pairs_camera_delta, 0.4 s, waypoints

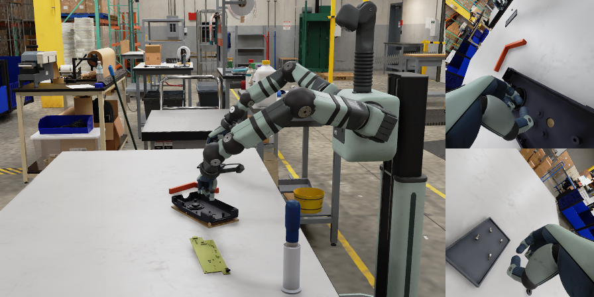R -33 10 2381, 1 98 21, -98 -4 20, 0, tips 14 30 90, 15 49 91, 6 37 62, -9 34 55. L -43 168 1724, 0 98 22, 32 21 -92, 1, tips 15 -30 90, 15 -50 91, 6 -36 62, -9 -34 55. Base. Camera 589, -1 -98 -22

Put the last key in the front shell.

R: position x=+8 y=+1 z=+91 rotation rx=+0.2 ry=+0.1 rz=+0.1 grip=-1 thumb thumb_x=+0 thumb_y=+0 thumb_z=+0 index index_x=+1 index_y=+0 index_z=-1 middle middle_x=+0 middle_y=+0 middle_z=-1 ring ring_x=+0 ring_y=+0 ring_z=+0 | L: position x=+1 y=+0 z=+0 rotation rx=+0.1 ry=+0.0 rz=+0.0 grip=-1 thumb thumb_x=+0 thumb_y=+1 thumb_z=+1 index index_x=+0 index_y=+0 index_z=+0 middle middle_x=+0 middle_y=+0 middle_z=+0 ring ring_x=+0 ring_y=+0 ring_z=+0 | base forward=+0 left=+0 turn_left=+0.0
